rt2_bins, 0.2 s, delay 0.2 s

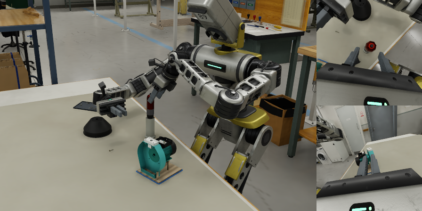R 528 -107 173, 17 99 3, 99 -17 0, 10. L 349 -115 190, 14 -48 -87, -96 -28 -1, 56. Base. Camera 1278 920 724, -62 -68 -38, -74 67 1

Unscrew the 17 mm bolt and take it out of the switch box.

0 128 128 128 128 128 128 231 129 130 128 128 128 128 125 128 128 128
